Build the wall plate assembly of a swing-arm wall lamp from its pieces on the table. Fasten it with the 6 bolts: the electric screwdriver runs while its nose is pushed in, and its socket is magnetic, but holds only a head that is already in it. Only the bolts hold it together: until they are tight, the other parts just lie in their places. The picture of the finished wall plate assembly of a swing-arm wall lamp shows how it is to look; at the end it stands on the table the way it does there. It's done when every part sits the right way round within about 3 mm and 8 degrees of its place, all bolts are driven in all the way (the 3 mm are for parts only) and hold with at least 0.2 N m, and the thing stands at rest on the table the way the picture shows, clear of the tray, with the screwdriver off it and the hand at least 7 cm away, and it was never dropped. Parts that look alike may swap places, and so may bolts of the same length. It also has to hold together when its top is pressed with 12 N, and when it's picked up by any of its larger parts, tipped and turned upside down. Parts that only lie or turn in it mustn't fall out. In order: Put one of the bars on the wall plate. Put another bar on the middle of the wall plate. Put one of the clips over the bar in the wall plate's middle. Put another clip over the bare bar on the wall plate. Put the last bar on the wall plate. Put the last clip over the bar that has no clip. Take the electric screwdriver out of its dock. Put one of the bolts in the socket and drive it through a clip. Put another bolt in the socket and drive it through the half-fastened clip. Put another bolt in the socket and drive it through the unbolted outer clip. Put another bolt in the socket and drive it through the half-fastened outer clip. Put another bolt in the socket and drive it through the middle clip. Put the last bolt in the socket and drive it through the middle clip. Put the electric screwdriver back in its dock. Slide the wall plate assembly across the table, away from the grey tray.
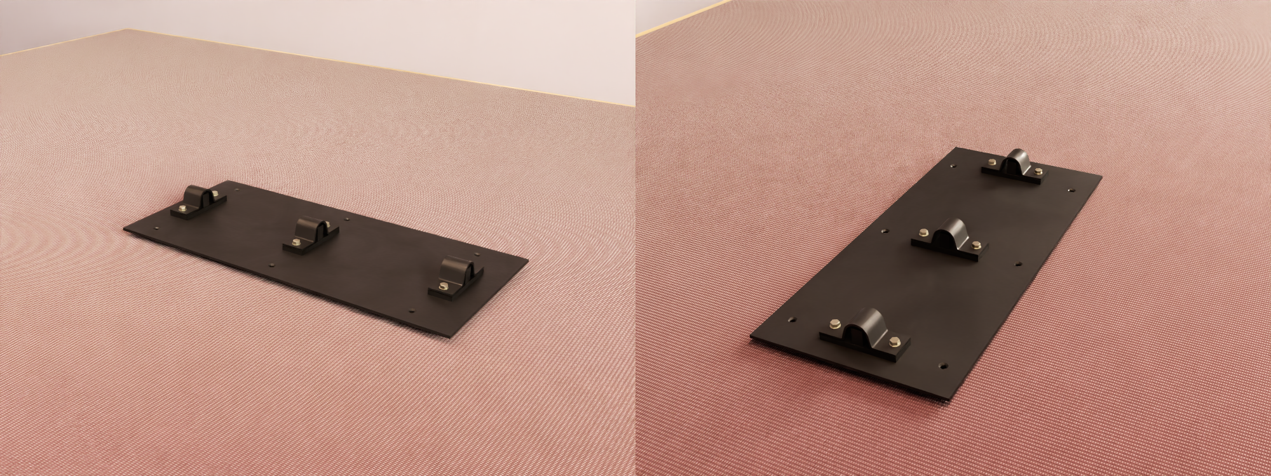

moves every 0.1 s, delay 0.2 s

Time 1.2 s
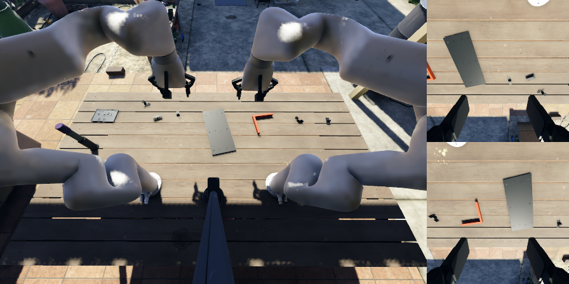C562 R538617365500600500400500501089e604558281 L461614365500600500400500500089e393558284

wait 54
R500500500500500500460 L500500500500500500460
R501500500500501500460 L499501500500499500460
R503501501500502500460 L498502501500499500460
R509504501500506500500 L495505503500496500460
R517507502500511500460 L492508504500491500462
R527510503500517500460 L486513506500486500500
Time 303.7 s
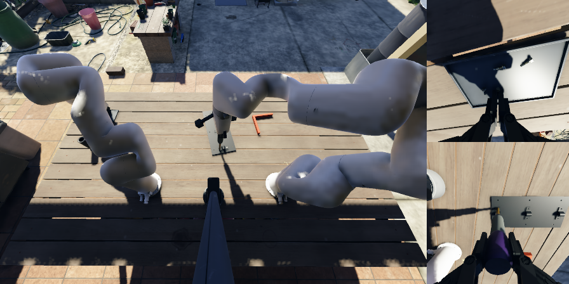C562 R507645340499600500479500598034e589555276 L330691406503599515403500524002e397576340

hold
hold
hold
hold
hold
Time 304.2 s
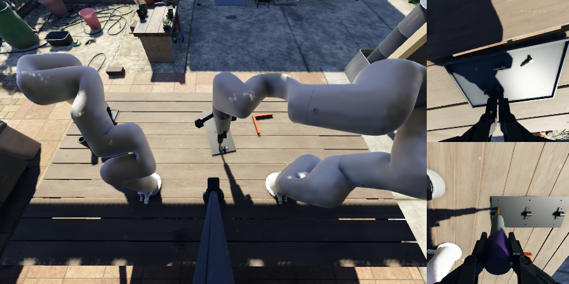C562 R507645340499600500479500598034e589555276 L330691406503599515403500524002e397576340

hold
hold
hold
hold
hold
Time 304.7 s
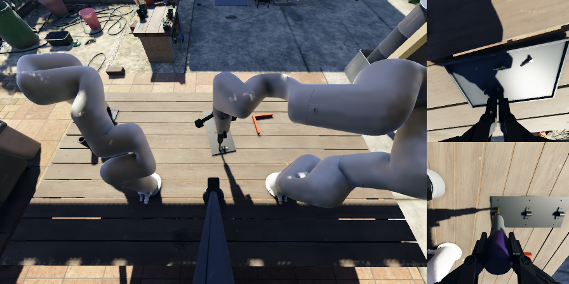C562 R507645340499600500479500598034e589555276 L330691406503599515403500524002e397576340

hold
hold
hold
hold
hold
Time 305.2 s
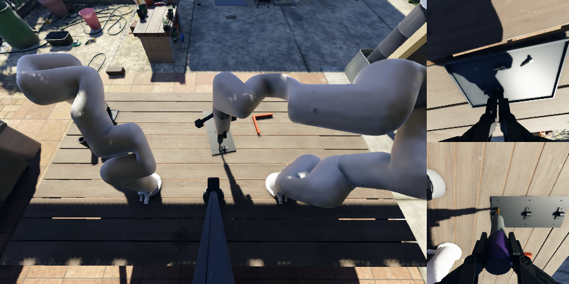C562 R507645340499600500479500598034e589555276 L330691406503599515403500524002e397576340

hold
hold
hold
hold
hold
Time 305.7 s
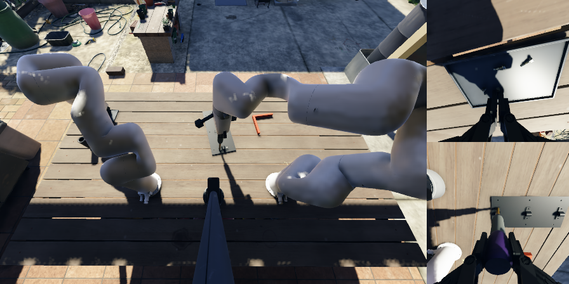C562 R507645340499600500479500598034e589555276 L330691406503599515403500524002e397576340

hold
hold
hold
hold
hold
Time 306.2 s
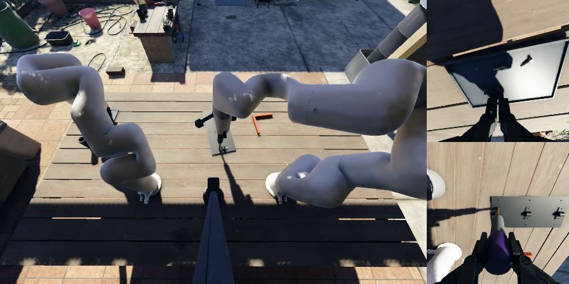C562 R507645340499600500479500598034e589555276 L330691406503599515403500524002e397576340

hold
hold
hold
hold
hold
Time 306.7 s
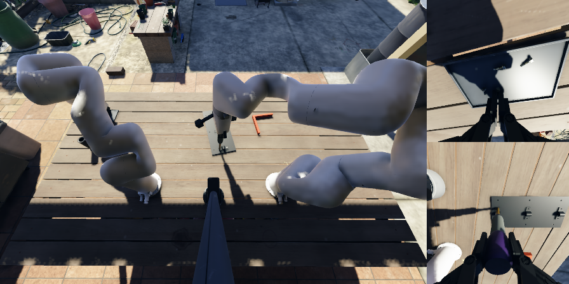C562 R507645340499600500479500598034e589555276 L330691406503599515403500524002e397576340

hold
hold
hold
hold
hold
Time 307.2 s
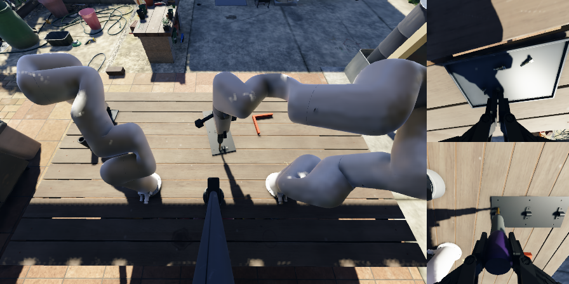C562 R507645340499600500479500598034e589555276 L330691406503599515403500524002e397576340

hold
hold
hold
hold
R502506498
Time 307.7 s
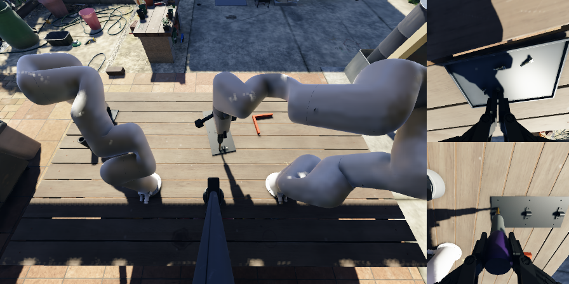C562 R507645340499600500479500598034e589555276 L330691406503599515403500524002e397576340

L500499500
R501504499 L501494500
R501502499 L500487501
R501500499 L502479501500503500500
R501497499 L506476500500506499500
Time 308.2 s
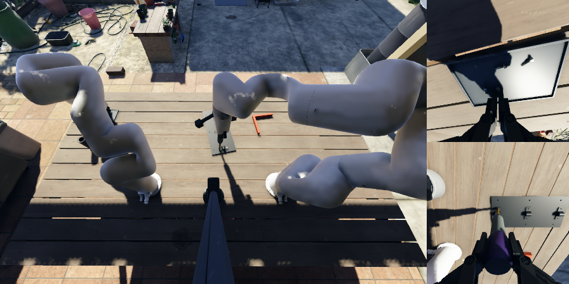C562 R507644340499600500479500598034e589555276 L330688406503599515403500524002e398575339

R501493499 L514478500500512499500
R500488499 L521484500500520499500
R498480500 L532492500501529498500
R498475501499501501500 L539496500502535497500
R500474506499504501500 L542500499503538496500
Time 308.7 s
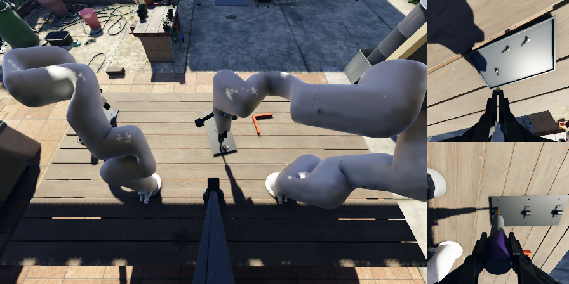C562 R507639339499600501479499598034e590556275 L342678406511598514419501559002e400569332

R500476513499508501500 L544499500504539495500
R499479521499513502500 L544499500506539495500
R498482529500518503500 L544499500507539495500
R498486535500522503500 L542499499508538495500
R497487537499524503500 L543499499510538494500
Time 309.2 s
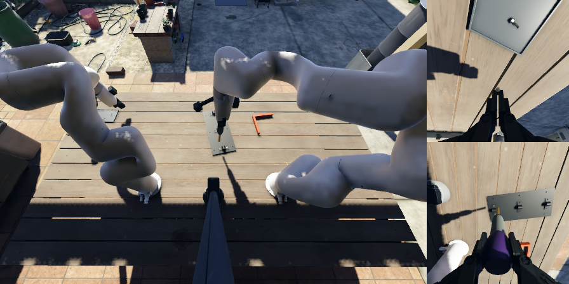C562 R507628348496600500499500600034e588555276 L363678406526596510474497597002e402565327

R497487538499525504500 L543500498512538494500
R497487537499524504500 L543501499512537494500
R496486538499524504500 L544500500514537493500
R497487538498525504500 L544499499515537493500
R497487539498525504500 L542499498516536493500
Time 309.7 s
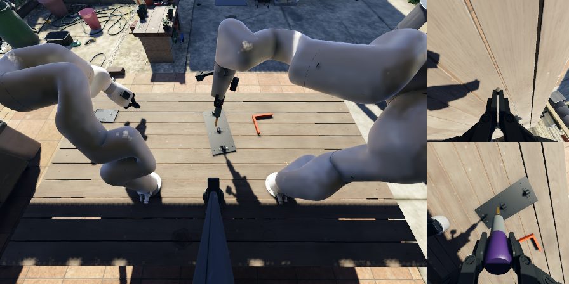C562 R505621369490599501544504590034e581554287 L387678405542590506543475587002e403563324

R498488538498524504500 L542498500517535492500
R497487537498524504500 L542499499519534492500
R497486539497525504500 L545499499520535491500
R497489536497522504500 L544500499521533491500
R497494532497519504500 L543500499522533491500
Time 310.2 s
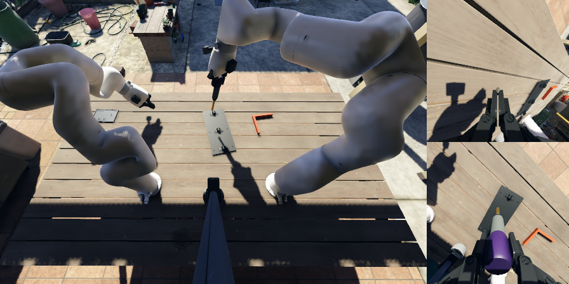C562 R504614390483599502580512559034e574555300 L411677405557582501578445529002e405563324

R496500523498514503500 L542500498523531491500
R497506516499510502500 L543499499525531490500
R497509509500505501500 L543500500526530490500
R497509504500502500500 L544499502526529490500
R498507500 L543499502527527490500
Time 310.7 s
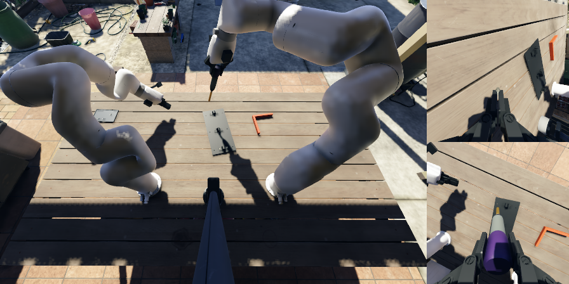C562 R502616402480598503591518538034e571557309 L435677404570571497563436455002e405564326

R499503499 L543499501528526489500
R500500499 L543500500529525489500
L542500499529524489500
L540499499528522490500
R500499500 L539498499526518491500
